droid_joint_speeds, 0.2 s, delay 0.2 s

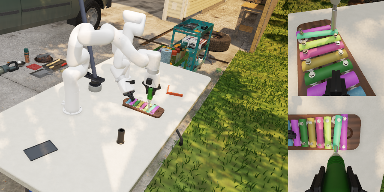R joints 3 9 29 115 0 54 -61, 488 -59 186, 0 9 -100, 100 3 0, 35. L joints 40 11 24 152 -122 48 159, 331 -3 49, 78 -26 -56, -31 -95 1, 0. Camera 1058 -1475 1010, -35 80 -49, 88 46 12

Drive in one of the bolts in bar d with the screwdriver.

[0.10, 0.08, 0.01, -0.13, -0.19, 0.13, 0.20, 0.71, 0.00, 0.00, 0.00, 0.00, 0.00, 0.00, 0.00, 0.99]
